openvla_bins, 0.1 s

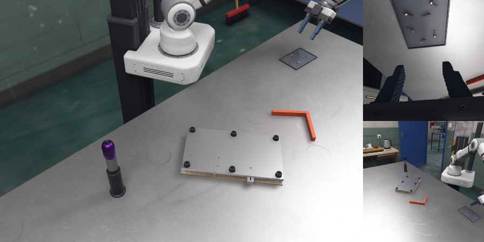R 525 -367 1465, -46 82 33, 60 57 -56, 53. Base. Camera 1651, 0 -71 -71

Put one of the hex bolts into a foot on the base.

126 129 126 123 132 139 29 128 128 128
